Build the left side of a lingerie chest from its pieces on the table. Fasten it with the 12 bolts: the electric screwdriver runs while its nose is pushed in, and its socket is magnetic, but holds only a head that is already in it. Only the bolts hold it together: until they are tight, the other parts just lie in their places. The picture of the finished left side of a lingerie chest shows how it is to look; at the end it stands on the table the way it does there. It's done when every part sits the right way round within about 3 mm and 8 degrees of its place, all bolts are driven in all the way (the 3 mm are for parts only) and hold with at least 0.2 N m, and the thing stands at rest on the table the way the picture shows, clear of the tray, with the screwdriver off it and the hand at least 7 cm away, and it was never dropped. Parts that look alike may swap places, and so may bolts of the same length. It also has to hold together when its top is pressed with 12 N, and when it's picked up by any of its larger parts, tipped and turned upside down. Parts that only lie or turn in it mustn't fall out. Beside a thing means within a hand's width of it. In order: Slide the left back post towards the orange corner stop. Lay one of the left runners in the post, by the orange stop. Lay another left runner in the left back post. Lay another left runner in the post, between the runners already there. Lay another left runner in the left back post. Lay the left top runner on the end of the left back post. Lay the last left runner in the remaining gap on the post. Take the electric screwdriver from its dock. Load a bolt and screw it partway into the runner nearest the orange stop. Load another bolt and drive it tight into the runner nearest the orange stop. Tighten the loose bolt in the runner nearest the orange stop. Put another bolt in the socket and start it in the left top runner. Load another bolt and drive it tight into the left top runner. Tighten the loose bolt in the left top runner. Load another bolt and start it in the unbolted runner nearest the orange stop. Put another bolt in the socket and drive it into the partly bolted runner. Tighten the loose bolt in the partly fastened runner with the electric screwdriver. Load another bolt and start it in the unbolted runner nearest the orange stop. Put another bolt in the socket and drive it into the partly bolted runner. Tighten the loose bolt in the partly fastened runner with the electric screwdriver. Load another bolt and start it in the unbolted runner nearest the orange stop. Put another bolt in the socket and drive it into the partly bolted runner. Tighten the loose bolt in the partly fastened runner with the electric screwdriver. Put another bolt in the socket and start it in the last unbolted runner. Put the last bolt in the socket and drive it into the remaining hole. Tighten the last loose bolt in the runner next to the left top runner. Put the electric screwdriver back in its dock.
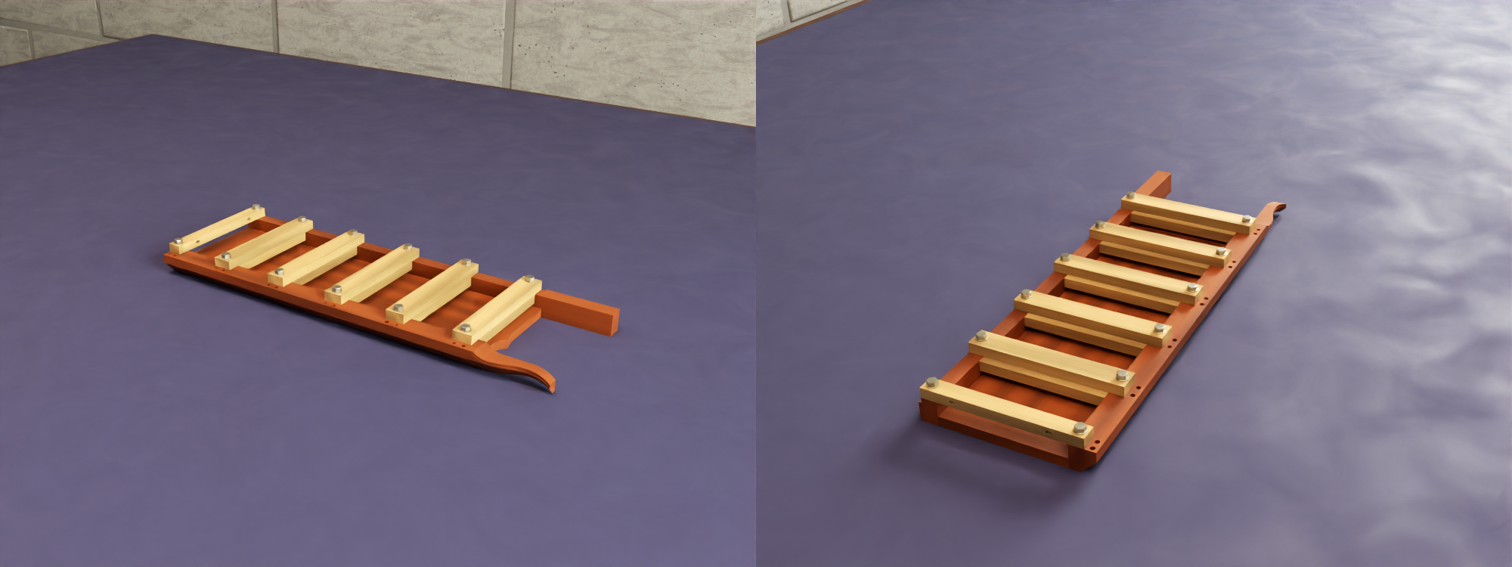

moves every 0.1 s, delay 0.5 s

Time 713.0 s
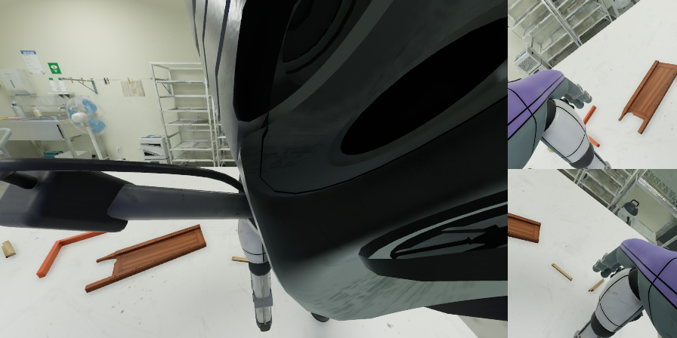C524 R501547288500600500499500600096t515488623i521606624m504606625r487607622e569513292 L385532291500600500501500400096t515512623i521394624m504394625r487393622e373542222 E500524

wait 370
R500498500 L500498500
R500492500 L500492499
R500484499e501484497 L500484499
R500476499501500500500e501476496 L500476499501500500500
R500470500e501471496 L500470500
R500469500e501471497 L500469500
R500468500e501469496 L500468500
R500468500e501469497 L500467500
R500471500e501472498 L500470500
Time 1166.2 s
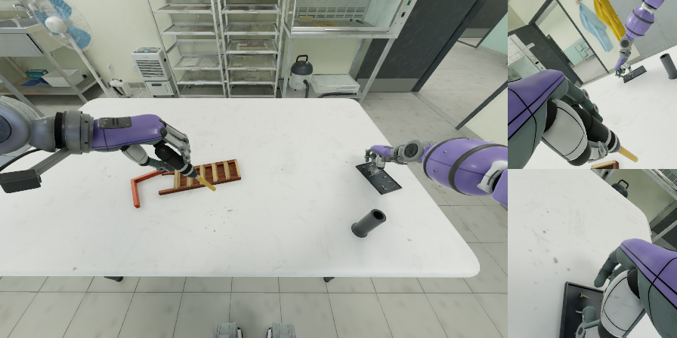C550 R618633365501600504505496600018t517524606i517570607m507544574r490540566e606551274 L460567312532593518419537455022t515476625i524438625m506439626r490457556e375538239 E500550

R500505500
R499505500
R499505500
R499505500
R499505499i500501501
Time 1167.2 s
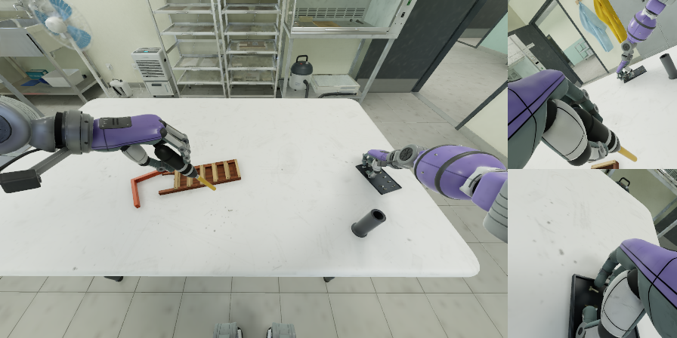C550 R618639366500600504506496600017t517524606i517569606m507544574r490540566e602556276 L460567312532593518419537455022t515476625i524438625m506439625r490457556e375538239 E500550

hold
Lm499511495
Ri499504503
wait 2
Rt500505500i500497502
Ri500496501
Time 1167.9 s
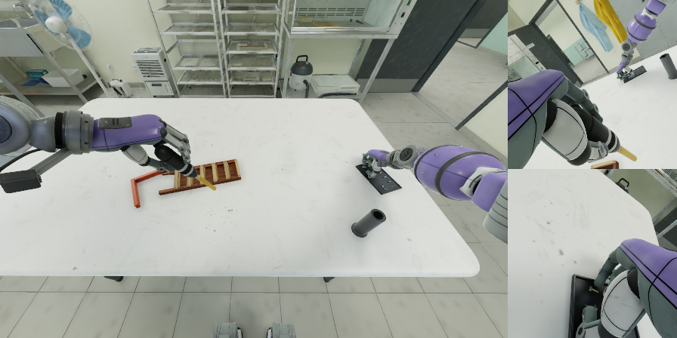C550 R618638366500600504506496600017t517524606i517569607m507544574r490540566e603556276 L460567312532593518419537455022t515476625i524438625m506439625r490457556e375538239 E500550

R499506499
Rt500502500i500495501
Rt500502500
Ri500496501
Rt500502500i500496501
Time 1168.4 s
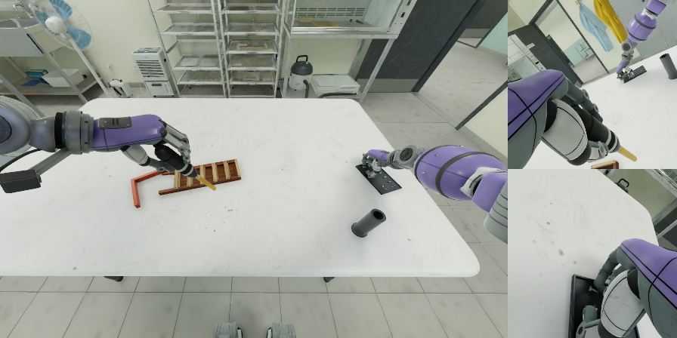C550 R618638366500600504506496600013t517527607i517568607m507544574r490540566e603556276 L460567312532593518419537455022t515476625i524438625m506439626r490457556e375538239 E500550

Rt500503500i500496500
Ri500496500
Rt500503500i500495500
Rt500503500
Rt500503500 Lt502477493
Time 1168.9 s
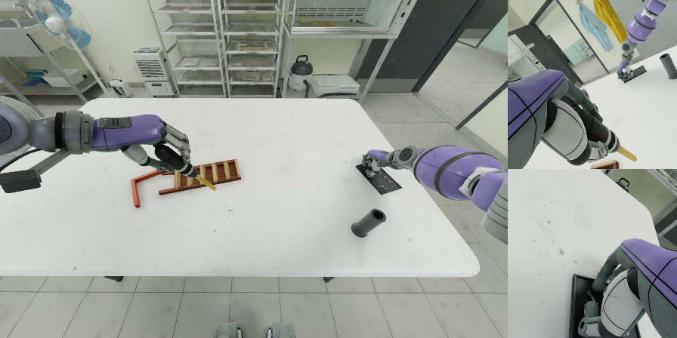C550 R618639366500600504506496600007t517531606i518562607m507544574r490540566e602557276 L460567312532593518419537455022t515476625i524438625m506439626r490457556e375538239 E500550

Rt501503500i501495500
Ri501495500
Rt500503500i501495500
Ri501494499
Rt500503500
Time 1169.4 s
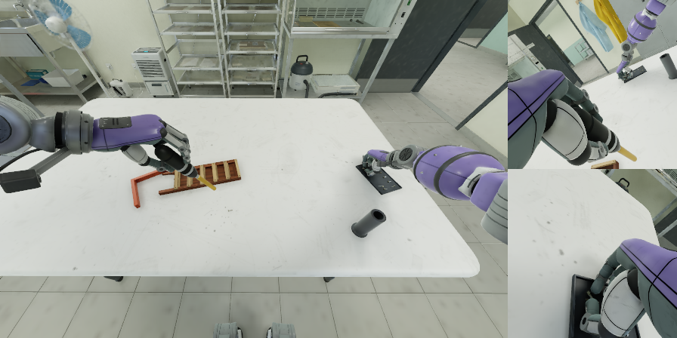C550 R618639366500600504506496600002t517534606i518558608m507544574r490540566e602557276 L460567312532593518419537455022t515476625i524438625m506439626r490457556e375538239 E500550

Rt500503500
Rt500501499i500498499
Rt501503497i501496497m500500498r500501498
Rm500500497r500500497
Rt501505498i501495498m500500497r500500497
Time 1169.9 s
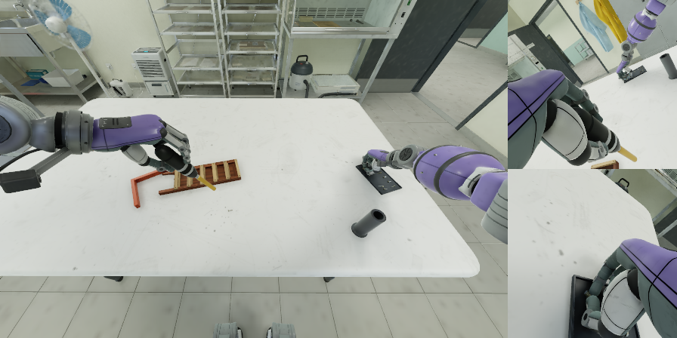C550 R618639366500600504506496600000t517538607i519554608m507544574r490540566e602557276 L460567312532593518419537455022t515476625i524438625m506439626r490457556e375538239 E500550

Rt500506498i500495498m500500497r500500497
Rm500500497r500500497
R499503499m500500497r500500497
R499501499i501495497m500500497r500500497
R499499499m500500497r500501497
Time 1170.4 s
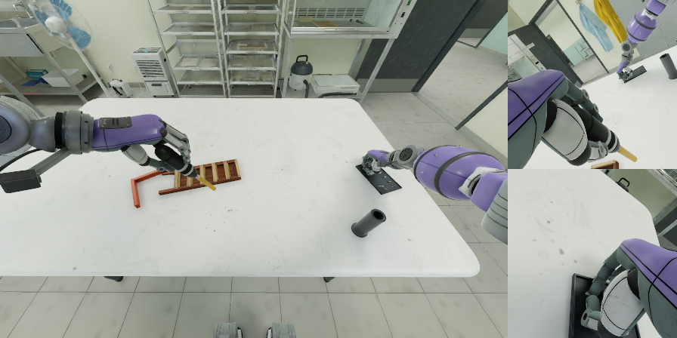C550 R618639366500600504506496600000t518537606i520553607m507544571r490540563e602557276 L460567312532593518419537455022t515476625i524438625m506439626r490457556e375538239 E500550

R500496499m500500497r500501497
R500493500m500500497
R500490500t500503498i501496498r500501499e506488500
R500491500t500504498i501495498m500501498
Rr500501499
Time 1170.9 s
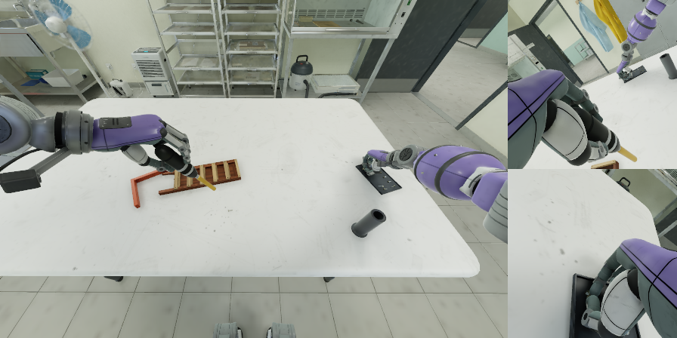C550 R618639365500600503505497600000t518538606i519553608m507544567r490541559e603556276 L460567312532593518419537455022t515476625i524438625m506439626r490457556e375538239 E500550

R500499500r500501499
hold
hold
hold
Rt500503498i500497498
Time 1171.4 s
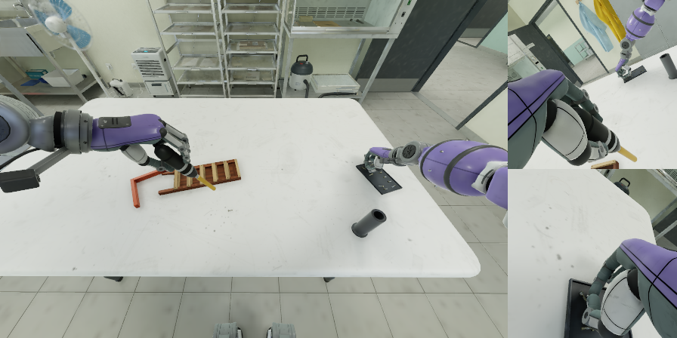C550 R618635365500600503505497600000t518539606i519552608m507545563r490542557e605552275 L460567312532593518419537455022t515476625i524438625m506439626r490457556e375537239 E500550

Rm500500501r500500501
Rt500502499i500498499r500499502
Rm500499503
Rt500501499i500499499r500499503
Rm499499503
Rm499500503r500499503
Rt500501500 Lt501477494
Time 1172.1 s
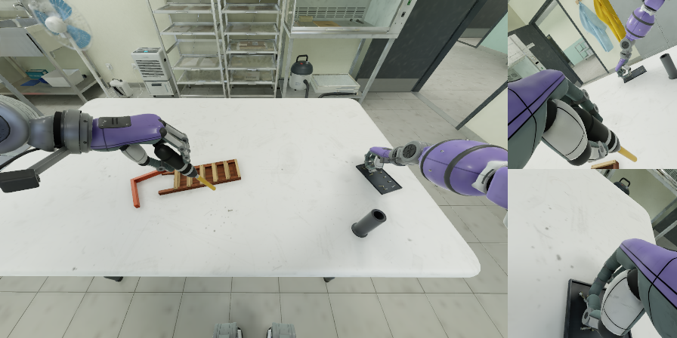C550 R618635365500600503505497600000t518539606i519552608m507545563r490543556e605552275 L460567312532593518419537455022t515476625i524438625m506439626r490457556e375537239 E500550

Rm500500502
Rr500500501
Lt501477493
Rm500500501r500500501
Lt502477493
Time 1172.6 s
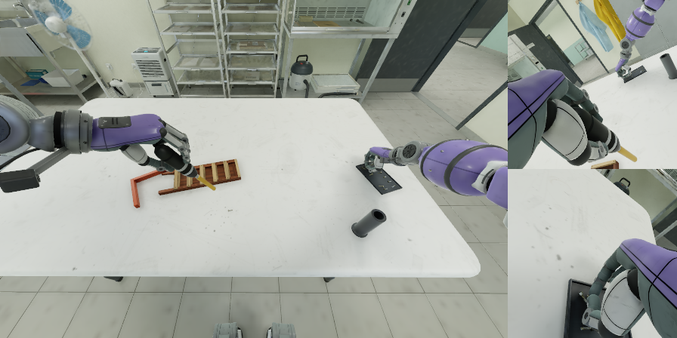C550 R617635365500600503505497600000t517539606i519552608m506544567r490542560e605552275 L460567312532593518419537455022t515476625i524438625m506439626r490457556e375537239 E500550

Rm500500501
hold
hold
hold
hold
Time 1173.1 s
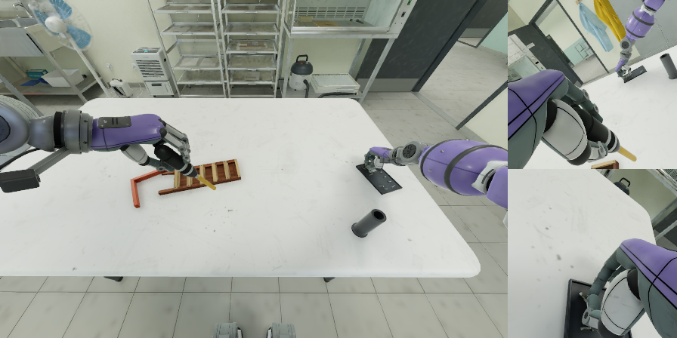C550 R617635365500600503505497600000t517539606i519552608m506543569r490541561e605552275 L460567312532593518419537455022t515476625i524438625m506439626r490457556e375537239 E500550

hold
hold
Rm500500501
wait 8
R500502500
R500506500
R500508500
R500508500
R500505500i500499500
Rt500499500i500501500
hold
Rt500498500i500502500
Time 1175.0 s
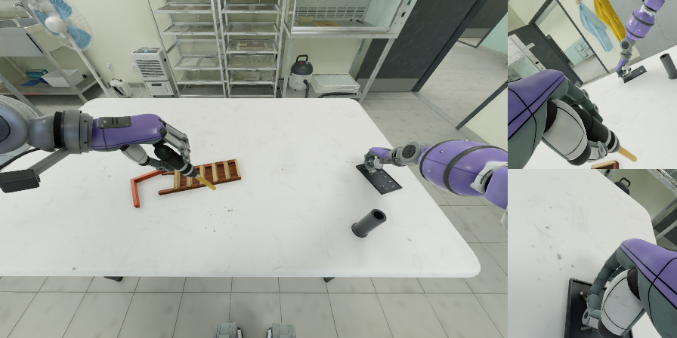C550 R617636365500600503505497600000t517539606i519552608m506543570r490541562e604553276 L460567312532593518419537455022t515476625i524438625m506439626r490457556e375537239 E500550

R500501500t500497500i499503500
Rt500495500i499505500
Rt500494501i498510501m500500502r500500502
Rt500496500i498510501r500499503
Ri499506501m500500502r500499503
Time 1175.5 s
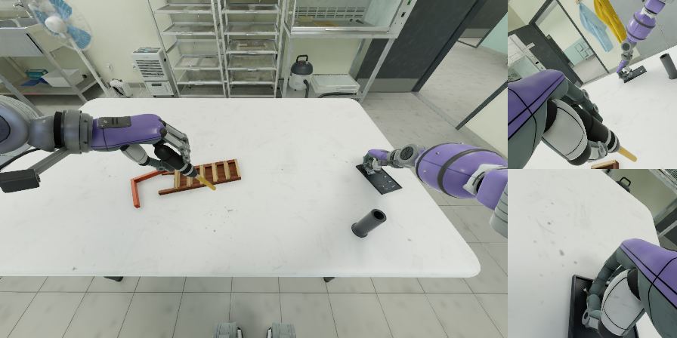C550 R618638365500600503505497600000t517539606i519552607m506543570r490541562e603555276 L460567312532593518419537455022t515476625i524438625m506439626r490457556e375537239 E500550

Ri500501500m500500502
Ri500498500m500500502r500500501
Rr500500501
R500497500
R499493500
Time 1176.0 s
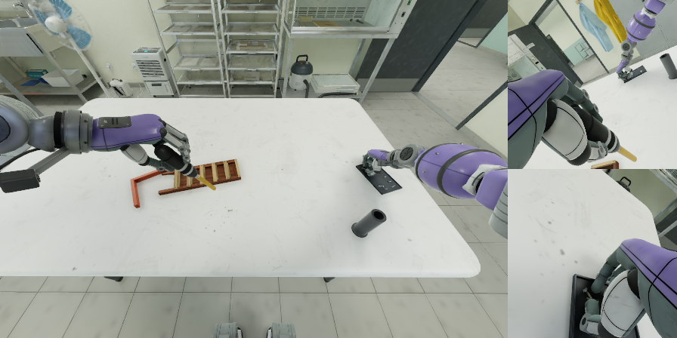C550 R618638365500600503505497600006t517532606i518563608m506543572r490540564e603555276 L460567312532593518419537455022t515476625i524438625m506439626r490457556e375537239 E500550

R499489500
R499488500 Lt503477493
R501491499
R500495499
Lt502477493
R500500500
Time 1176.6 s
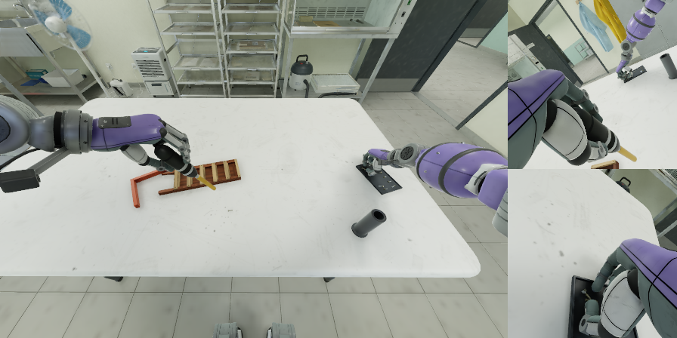C550 R617636365500600503505497600005t517532606i518562608m506543574r490540566e605553276 L460567312532593518419537455022t515476625i524438625m506439626r490457556e375537239 E500550

Lt501477493
Lm500510495
hold
hold
Lm500511495
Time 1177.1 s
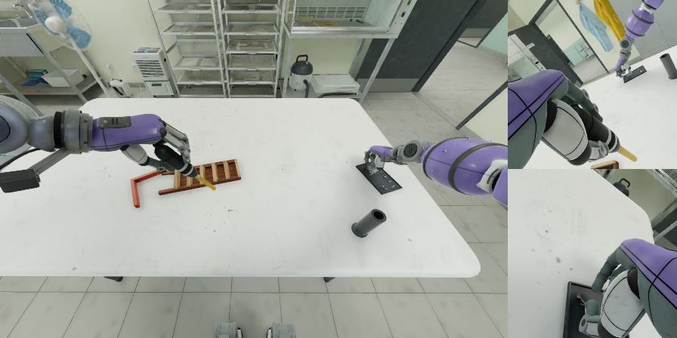C550 R617633365500600503505497600005t517532606i518562608m506543574r490540566e606551275 L460567312532593518419537455022t516475625i524438625m506439626r490457556e375537239 E500550

hold
hold
hold
hold
hold
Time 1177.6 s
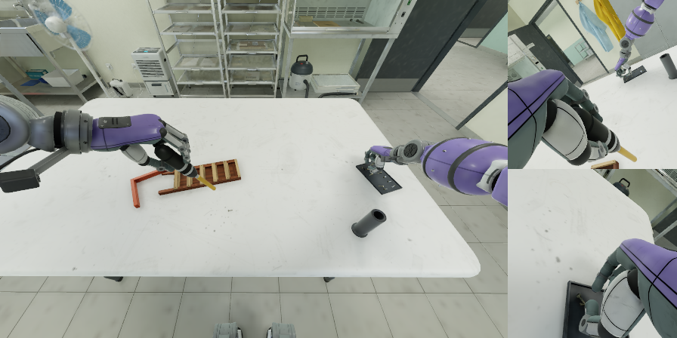C550 R617633365500600503505497600005t517532606i518562608m506543574r490540566e606551275 L460567312532593518419537455022t515475625i524438625m506439626r490457556e375537239 E500550

hold
hold
hold
hold
Lt502477493
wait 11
Lt503477493
hold
hold
Lt502477493
hold
hold
hold
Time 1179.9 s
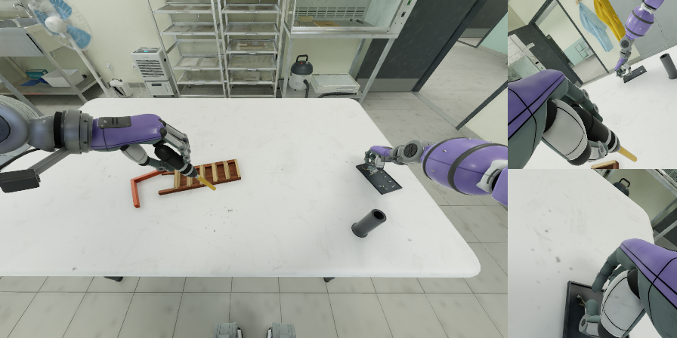C550 R617633365500600503505497600005t517532606i518562608m506543574r490540566e606551275 L460567312532593518419537455022t516475625i524438625m507439625r490457556e375537239 E500550

hold
hold
Lt501477493
hold
hold
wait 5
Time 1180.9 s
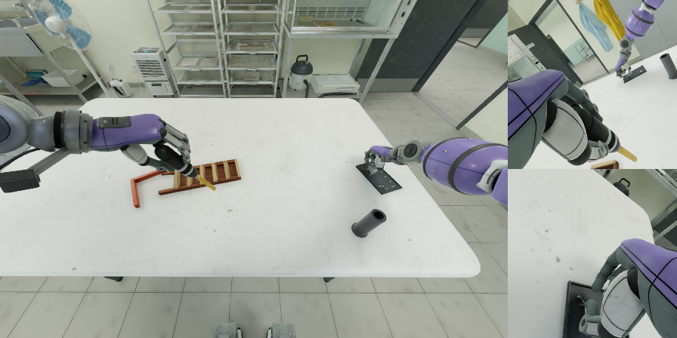C550 R617633365500600503505497600005t517532606i518562608m506543574r490540566e606551275 L460567312532593518419537455022t516475625i524438625m507439626r490457556e375537239 E500550

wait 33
Lm499510496
hold
R501497498t500495501i500505500
R504490493500499501500t500492502i499507500
R509481488500497502500 Lm500511495
R512470483500496502500t500497500
R513465478500494502500
R514468469500491502500
R513482464500488501500
R511505465500488499500
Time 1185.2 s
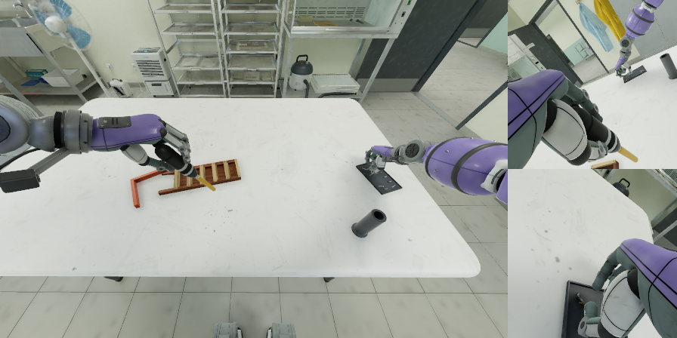C550 R618632364500600503505497600011t517528607i518566608m506543574r490540566e608549273 L460567312532593518419537455022t515475625i524438625m506439626r490457556e375537239 E500550

R507524472500489499500
R504531480500491499500
R503529487500493498500
R501524493500495498500
R500518497500497499500
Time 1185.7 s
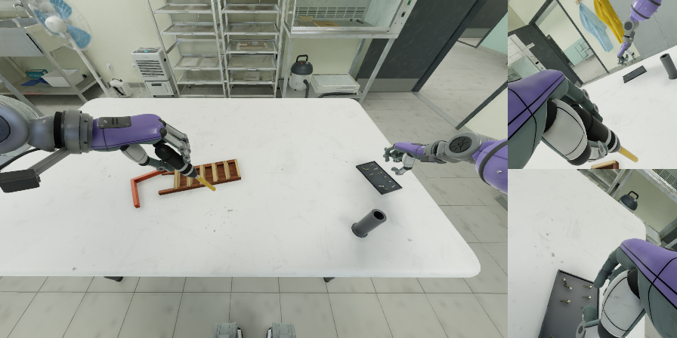C550 R625618349497600503490496599016t517525607i517569608m506543574r490540566e620542255 L460567312532593518419537455022t515475625i524438625m506439626r490457556e375537239 E500550

R500509499
R500503500
hold
hold
hold
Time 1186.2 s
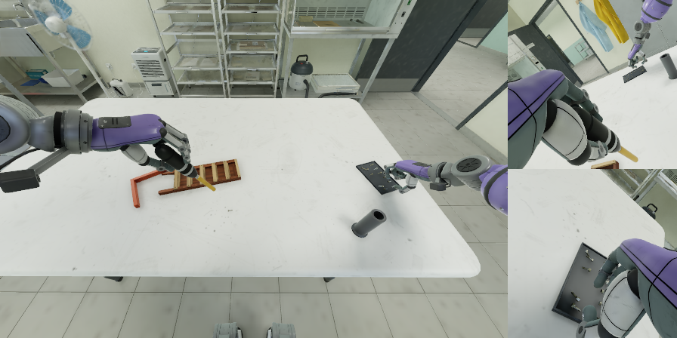C550 R627631341500600503477497597016t517525607i517569608m506543574r490540566e619548254 L460567312532593518419537455022t515475625i524438625m506439626r490457556e375537239 E500550

hold
hold
hold
hold
hold
Lt503478493
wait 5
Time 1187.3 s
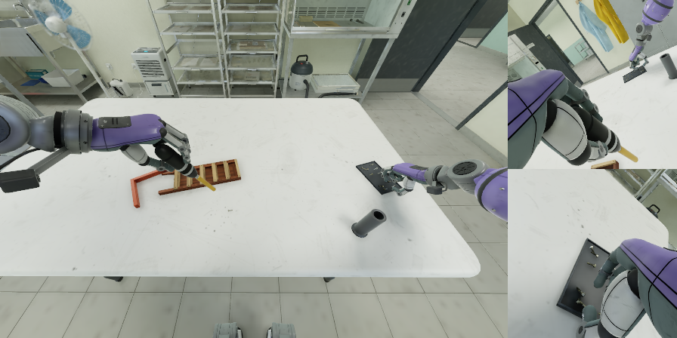C550 R627633341500600503476497597016t517525607i517569608m506543574r490540566e619549255 L460567312532593518419537455022t515475625i524438625m506439626r490457556e375537239 E500550

hold
Lt501478493
hold
hold
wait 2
Lt502478494
